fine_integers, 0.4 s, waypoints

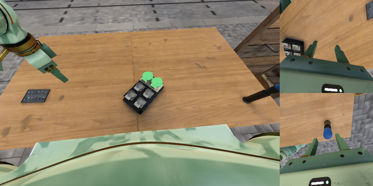R 314 -716 241, -1 1 -100, 5 -100 -1, 59. L 411 301 256, 0 0 -100, 72 70 0, 59. Base. Camera 141 -6 564, 45 -4 -89, -9 -100 0
31408,-71603,24133,-31275,-733,107,5857,41119,30085,25563,12187,28934,43,5862,0,0,0

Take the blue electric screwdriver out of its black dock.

31354,-72201,24133,-31373,4,131,5857,41042,30107,25452,12190,28935,40,5862,24,-62,3
